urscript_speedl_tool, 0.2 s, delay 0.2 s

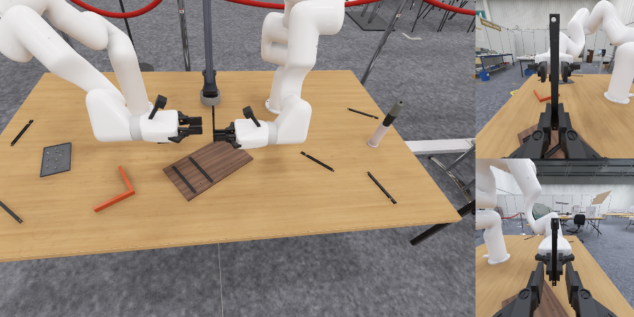R -105 516 557, 99 0 12, 12 0 -99, 32. L -23 563 567, -99 0 -11, -11 0 99, 9. Camera 1514, 4 77 64, 100 -6 0

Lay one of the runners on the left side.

speedl(in_tool([0.002, 0.001, 0.024, 0.00, 0.00, 0.00]), a=5) # right
rq_move(164) # right
speedl(in_tool([0.000, 0.000, 0.000, 0.00, 0.00, 0.00]), a=5) # left
rq_move(255) # left
